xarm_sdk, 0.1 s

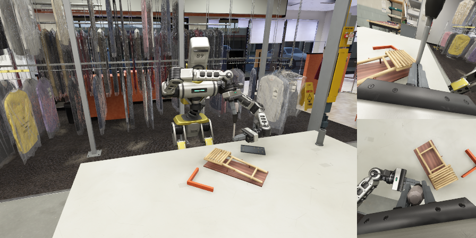R 476 98 286, 35 17 -92, 42 -91 -1, 27. L 469 105 114, 0 -99 -13, -100 0 -1, 1. Base. Camera 1436 -471 630, -92 22 -34, 24 97 -2
right.set_servo_cartesian([475.8, 97.5, 286.0, -179.6, -22.8, 24.9])
right.set_gripper_position(211)
left.set_servo_cartesian([469.1, 105.3, 113.9, -177.8, -82.5, -92.2])
left.set_gripper_position(11)
base.move(0.0, 0.0, 0.0)

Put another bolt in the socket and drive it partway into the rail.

right.set_servo_cartesian([475.0, 97.4, 287.6, -179.3, -22.5, 24.8])
right.set_gripper_position(2)
left.set_servo_cartesian([469.1, 105.2, 113.3, -178.6, -82.3, -91.3])
left.set_gripper_position(22)
